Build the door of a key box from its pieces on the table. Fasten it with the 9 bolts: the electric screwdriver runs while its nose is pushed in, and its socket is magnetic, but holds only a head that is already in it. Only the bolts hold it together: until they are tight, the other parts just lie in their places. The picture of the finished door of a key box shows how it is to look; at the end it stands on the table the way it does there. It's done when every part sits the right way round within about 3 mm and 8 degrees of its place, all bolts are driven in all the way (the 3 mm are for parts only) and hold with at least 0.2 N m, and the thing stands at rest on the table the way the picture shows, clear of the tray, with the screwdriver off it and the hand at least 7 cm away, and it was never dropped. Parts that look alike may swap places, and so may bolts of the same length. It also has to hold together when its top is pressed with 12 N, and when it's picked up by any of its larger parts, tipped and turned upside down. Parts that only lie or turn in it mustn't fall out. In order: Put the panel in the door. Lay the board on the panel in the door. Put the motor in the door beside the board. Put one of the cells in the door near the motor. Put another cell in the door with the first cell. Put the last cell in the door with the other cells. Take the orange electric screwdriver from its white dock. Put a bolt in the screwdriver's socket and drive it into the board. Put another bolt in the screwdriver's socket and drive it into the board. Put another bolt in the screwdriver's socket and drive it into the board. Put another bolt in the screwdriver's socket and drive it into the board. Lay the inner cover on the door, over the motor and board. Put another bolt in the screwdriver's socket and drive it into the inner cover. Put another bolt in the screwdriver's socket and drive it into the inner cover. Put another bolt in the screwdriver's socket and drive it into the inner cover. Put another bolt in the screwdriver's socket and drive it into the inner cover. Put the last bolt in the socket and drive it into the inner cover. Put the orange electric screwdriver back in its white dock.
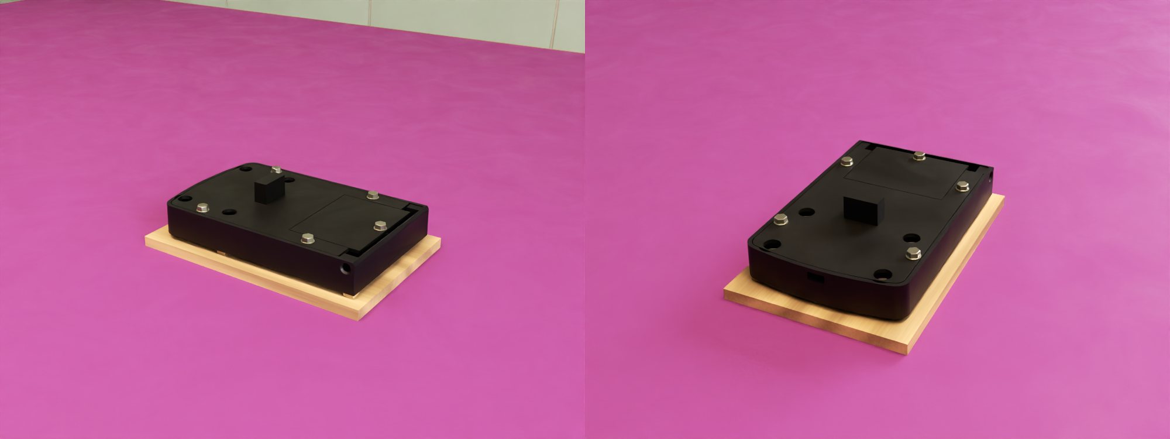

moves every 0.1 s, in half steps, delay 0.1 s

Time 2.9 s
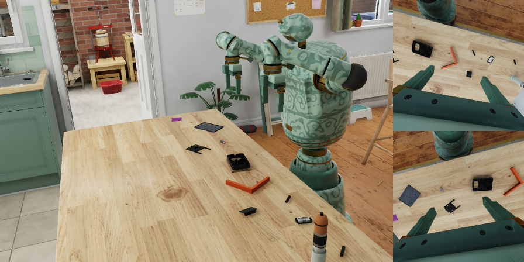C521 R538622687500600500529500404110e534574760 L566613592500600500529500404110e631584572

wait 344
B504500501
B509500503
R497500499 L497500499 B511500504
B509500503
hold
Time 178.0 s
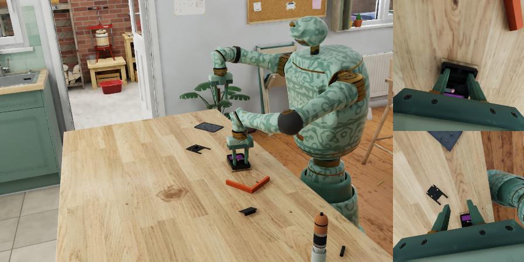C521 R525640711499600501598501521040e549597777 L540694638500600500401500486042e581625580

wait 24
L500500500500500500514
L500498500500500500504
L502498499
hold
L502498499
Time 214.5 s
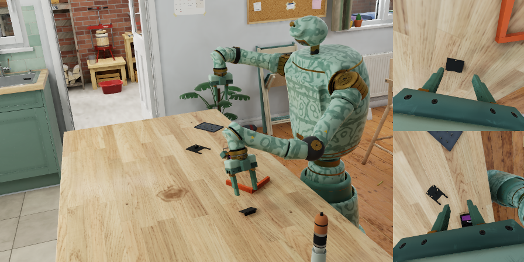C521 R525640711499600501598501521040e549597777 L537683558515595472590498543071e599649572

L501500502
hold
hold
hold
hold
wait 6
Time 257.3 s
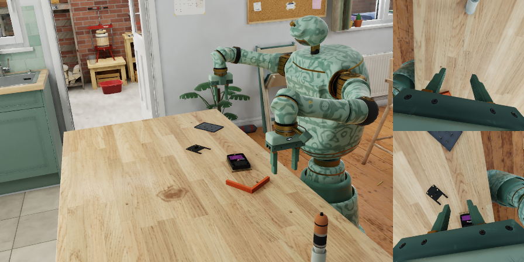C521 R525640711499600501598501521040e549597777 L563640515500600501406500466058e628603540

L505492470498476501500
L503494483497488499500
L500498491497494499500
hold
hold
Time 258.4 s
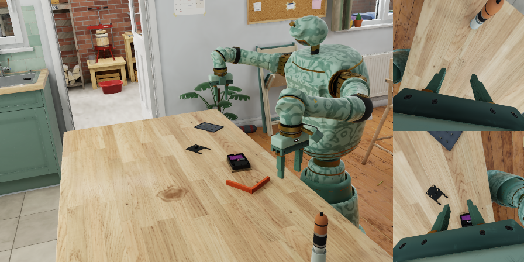C521 R525640711499600501598501521040e549597777 L564638506500600500416500446058e625601540

B501535501
B501543501
B500549501
B500550501
B501549501
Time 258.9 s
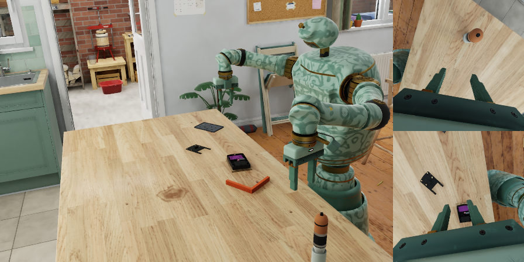C521 R530640691499600501598500522040e555597757 L570638486500600500416500446058e631601521

B501544501
B500534501
B500524500
B500512500
hold
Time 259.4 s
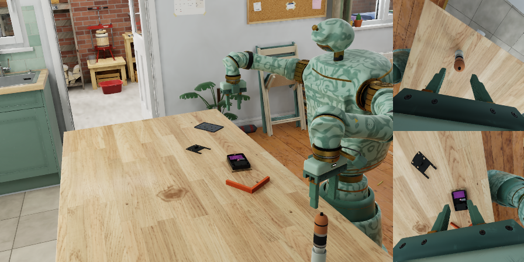C521 R537640670499600501598501522040e561597737 L577638465500600500416500446058e638601501

hold
hold
hold
hold
hold
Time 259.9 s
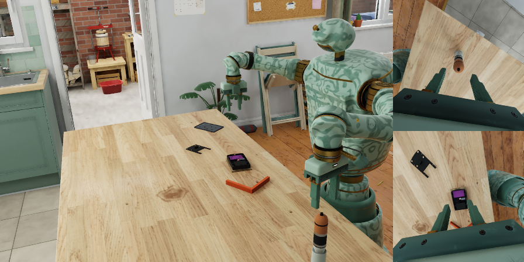C521 R537640669499600501598501522040e561597736 L577638465500600500416500446058e638601500

hold
hold
hold
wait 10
L500502500
L498510501
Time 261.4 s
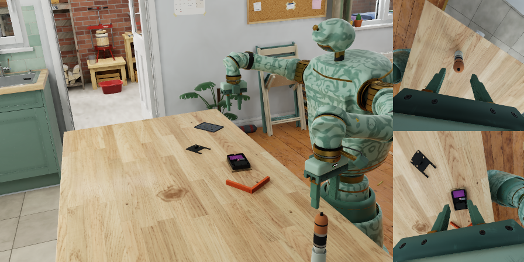C521 R537640669499600501598501522040e561597736 L577638465500600500416500446058e638601500

L499524503
L499540503501502502500
L500554500
L500562500
L501564502
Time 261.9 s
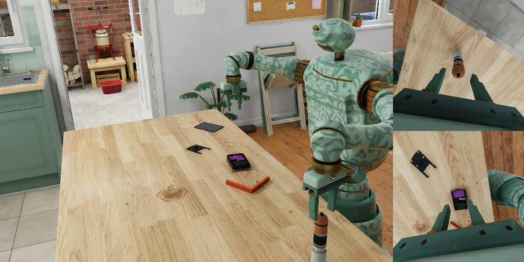C521 R537640669499600501598501522040e561597736 L577649465499600500416500446058e639605500

L501560502
L501552502
L503534501
L503516501
L500506500
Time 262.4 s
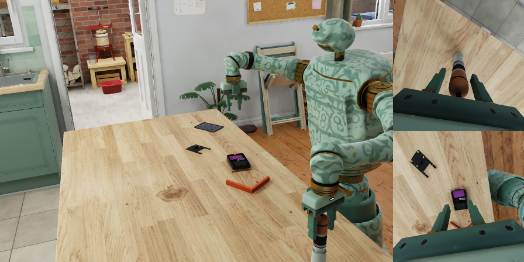C521 R537640669499600501598501522040e561597736 L577663466499600500416500446058e641611500

L500504500
hold
hold
L503498501500500500460
L501498502500500500460
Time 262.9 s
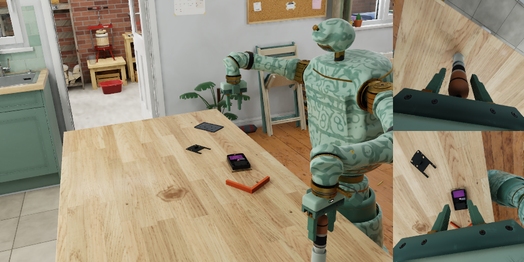C521 R537640669499600501598501522040e561597736 L577663466499600500416500446054e641612500

L500500500500500500462
hold
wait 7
R501500502
R497508508500504500500
R496518518500510500494 L503498501
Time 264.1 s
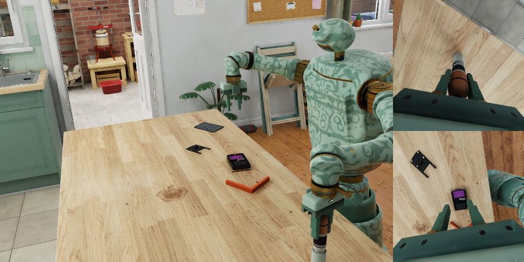C521 R537640670499600501598501521040e561597736 L577663466499600500416499446035e641612500

R490530534500520500500 L503488501
R485542550500528500494 L503472501
R480554562500532500500 L501444502
R476562568500536500494 L502424504
R475564571499540503500 L501412502
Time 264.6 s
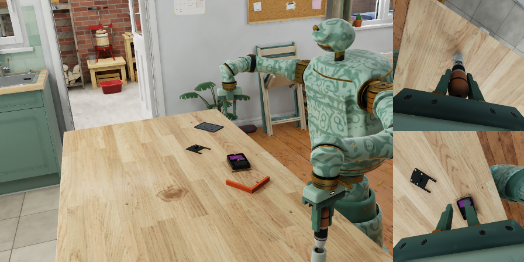C521 R532652682500600501600500498021e566603743 L577655466499600500416500446035e641610499

R475562571499540503493 L501408502
R476564573500540500500 L499406503
R477564570500538500497 L496416513
R482558554501530502500 L488446551
R488552535501520502500 L481474586
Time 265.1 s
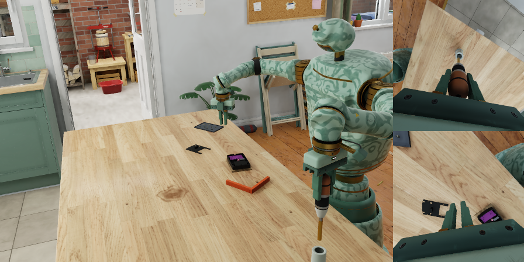C521 R525670701500600501592500461012e575609752 L576633468499600500416500446035e638600500

R495536516 L477490601
R500520504 L478494603
R502510499500502500500 L482498606
R500504500 L482500607
R500502500 L481498608
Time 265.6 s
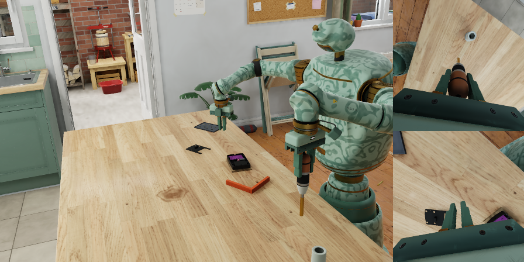C521 R524677704500600501589500455012e576611752 L570631495499600500416499446035e640598500

L479496609
L481498608
L482496606
L482496606
L479496605500500500500
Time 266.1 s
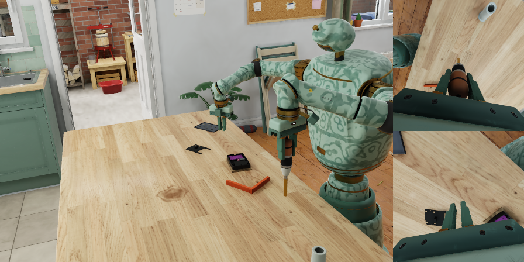C521 R524678704500600501589500455012e576611752 L564631524499600500416499446035e632596503

L478498603
L479498605
L480498607
L479498605
L481500595
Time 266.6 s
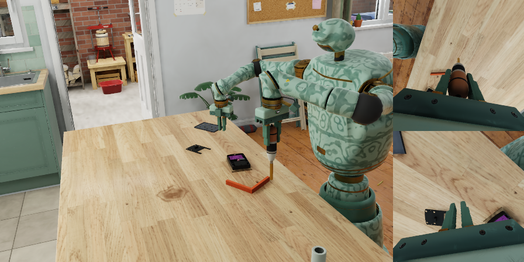C521 R524678704500600501589501455012e576611752 L558631553500600500416500446035e618591511

L485500577
L491500549
L497498529
L498498514
hold
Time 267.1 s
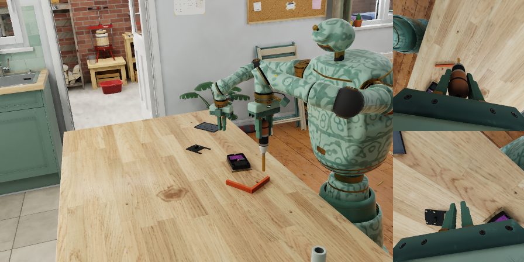C521 R524678704500600501589500455012e576611752 L555632568500600500416499446035e608589520

L501498502
hold
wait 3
B500495500
B500487500
B500477500
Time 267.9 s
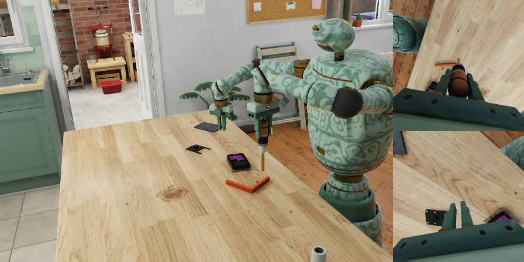C521 R524677705500600501589501455012e576611753 L554632569499600500416500446035e607589521

B499469500
B499462500
B499455500
B499450500
B500447500
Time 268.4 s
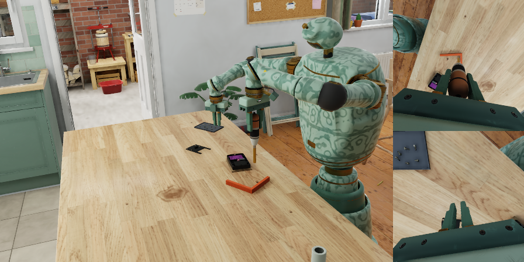C521 R518678725500600501589501455012e571611771 L548632589499600500416500446035e602589539

B500446501
B499447501
B499449500
L503496501 B499452500
B499458500
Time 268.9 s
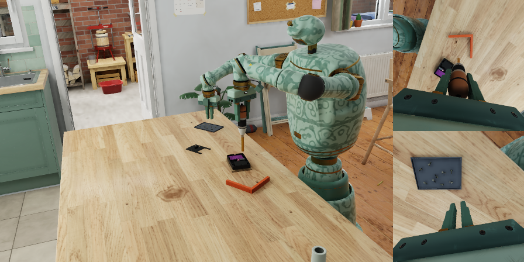C521 R509678753500600501589500455012e562611798 L540632617499600500416499446035e594589566

B500466500
B500475500
B500484500
B500492500
hold
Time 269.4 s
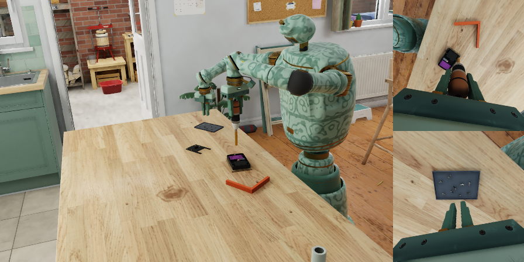C521 R505678766500600501589500455012e557611814 L535632631500600500416499446035e588589582

hold
hold
hold
hold
hold
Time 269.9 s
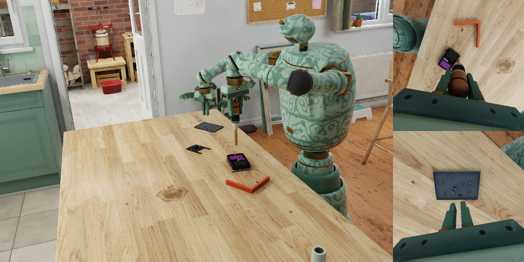C521 R505678767500600501589500455012e557611815 L535632631500600500416500446035e588589583

hold
hold
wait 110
R502502499500494500500
R505506497501484502500
R511514495501468502500
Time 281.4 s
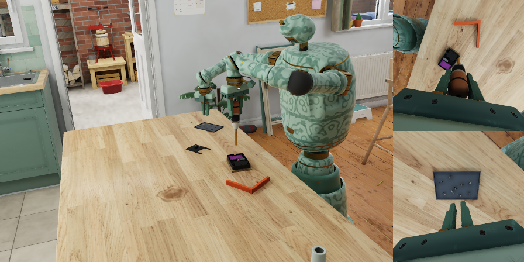C521 R505678766500600501590500457012e557611815 L535632631500600500416500446035e588589583

R516520492504450503500
R517524489506438504500
R516528487505434502500
R516530487505432502500
R518528487505432502500
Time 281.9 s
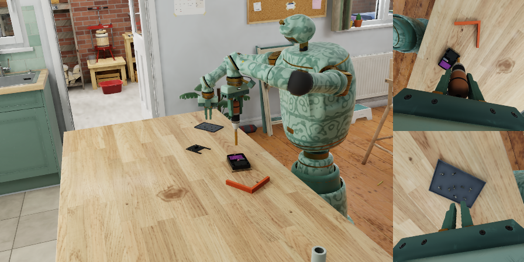C521 R508684764497600504600503504012e557614814 L535632631500600500416500446035e588589583

R520526486507434501500
R519524488507434501500
R516520492507446501500
R511514495504464500500
R507508496502480499504
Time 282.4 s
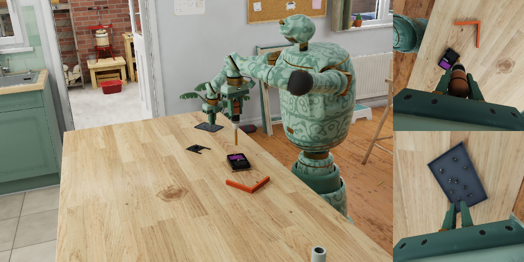C521 R513692761493599508580501561012e556617813 L535632631500600500416500446035e588589583

R504502498500490500500
R503500501500496500497
hold
hold
hold
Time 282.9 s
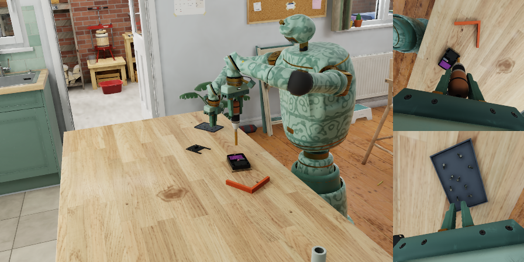C521 R514693760493599508573500569013e556617813 L535632631500600500416500446035e588589583

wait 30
R497502504
R492506511501502502497
R486510516501502502507
R482514518500502500500
R487516513500502500500
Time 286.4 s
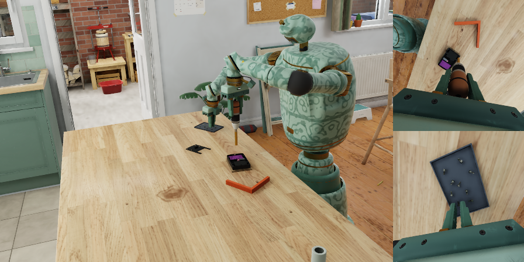C521 R511695763492599508574500568010e556618813 L535632631499600500416500446035e588589583

R495514507
R501510502
R503506501
R500504500
R500504500
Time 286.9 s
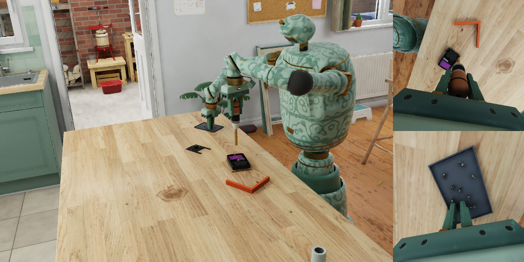C521 R510698764492599508574500567010e556619813 L535632631500600500416500446035e588589583

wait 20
R502500499
hold
R504500500
hold
R503502501
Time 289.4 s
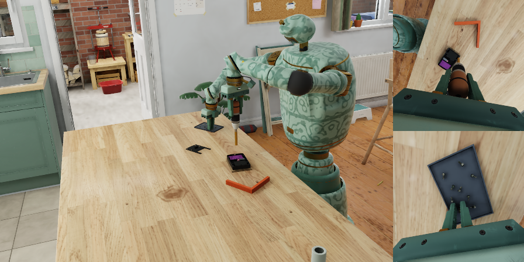C521 R510699764492599508574500567010e556619813 L535632631500600500416500446035e588589583

R500502500500500500490
hold
hold
hold
hold
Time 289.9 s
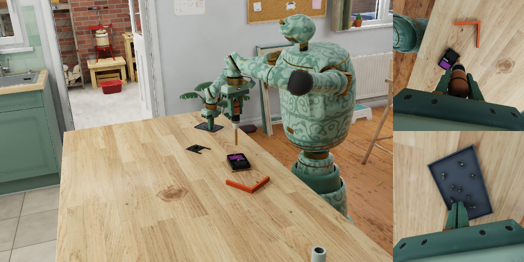C521 R510699764492599508574500567002e556619813 L535632631499600500416500446035e588589583

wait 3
R500500500
R500492500
R501480497
R502456490497502499500
R502440481493504499500e500476504
R505452448484512499500
R509472411473520496500
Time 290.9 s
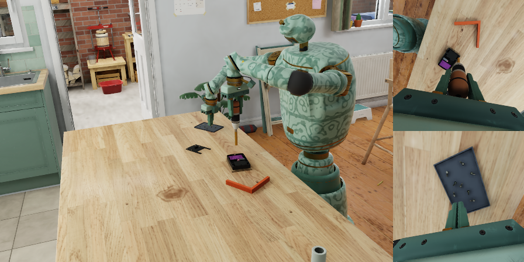C521 R510690762493600506575502566002e556616814 L535632631500600500416500446035e588589583

R510484392468522494500
R509488390466522495500
R511492389465524493500
R510492392464524491500
R510490392463524489500 L497500508504500500500
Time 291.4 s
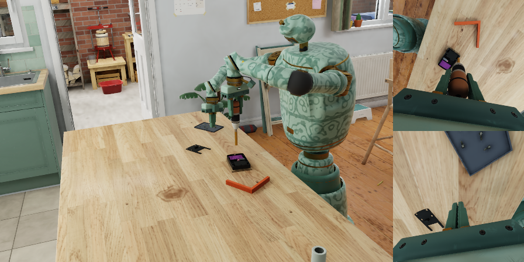C521 R513686734496598479587513547002e550619807 L535632631499600500416499446035e588589583

R509490390465522488500e477518467 L491502518512500501500
R509490390464522487500 L482504531522500500500
R509488388466522486500 L475504544532500502500
R508490391465520484500 L472506552535500503500
R508490395465520484500 L472506556537500502500
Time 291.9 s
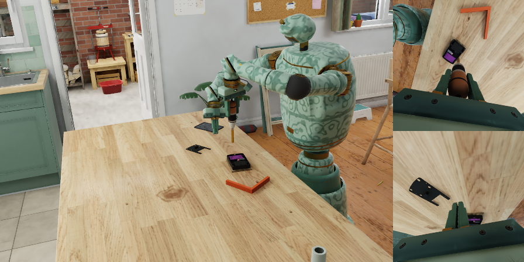C521 R516683703500586449597513522002e543625797 L531633637499599516416508447035e586594584

R508490404470518484500 L468510565534500501500
R505488417475514486500 L463516568528500502500
R504490442481510489500 L464520561517500503500
R503496467488506495500 L469520549
R503498483492502497500 L480514535
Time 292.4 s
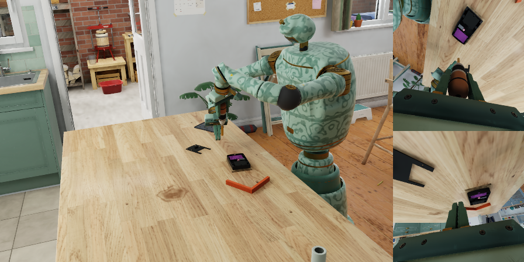C521 R517681680503571429600502506002e539633786 L521638654498591541416521451035e580605590

L489508519
R502500499500502500500 L496502509
L498500505
hold
hold
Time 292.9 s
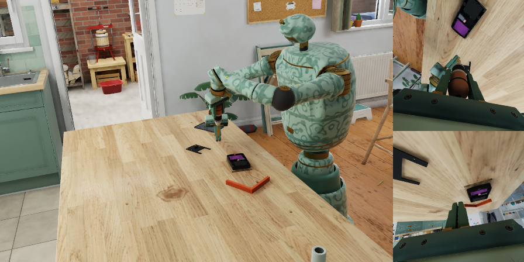C521 R518681677503568427600500504002e539635785 L518641659498591542415521451035e576606595

R500498500
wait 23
L503502501
L505506502502500499500
L505506502
L503504501
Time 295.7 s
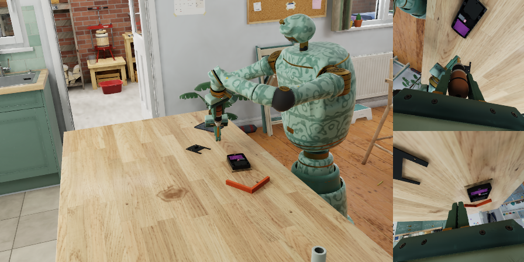C521 R518680677503568427600500504002e539635785 L518642659498591542416521451035e576607595

L503504501
R503498501 L503504501
hold
hold
hold
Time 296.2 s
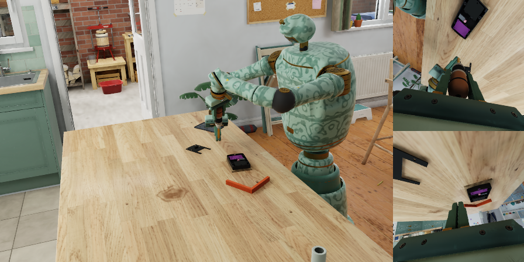C521 R518680677503568427600501504002e539635785 L518644660498591542416521451035e577608594

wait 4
L503498501
hold
L501498502
hold
hold
hold
L501498502
hold
hold
